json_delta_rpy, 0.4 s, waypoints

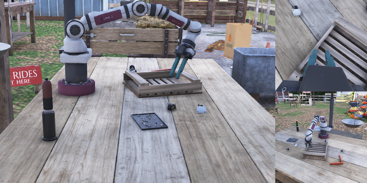R 453 -1 85, -38 -37 -84, -76 65 6, 23. Camera 271 -1607 475, 1 96 -28, 100 0 2

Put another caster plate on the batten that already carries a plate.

{"arm": {"position": {"x": 79.2, "y": -145.9, "z": -14.1}, "rotation": {"roll": -4.1, "pitch": -1.2, "yaw": 24.1}}}
